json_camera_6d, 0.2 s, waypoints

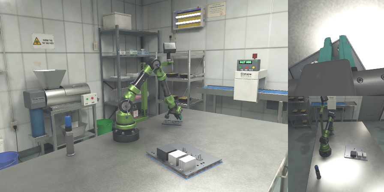R 271 165 1658, 43 62 65, 78 10 -61, 14. Camera 1259, -2 -98 -18
{"arm": {"position": [0.271, 0.165, 1.658], "rotation": [0.445, -0.776, 0.447, 0.783, 0.096, -0.614], "gripper": 0.014}}

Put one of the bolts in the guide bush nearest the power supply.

{"arm": {"position": [0.270, 0.174, 1.658], "rotation": [0.386, -0.838, 0.385, 0.794, 0.089, -0.601], "gripper": 0.014}}
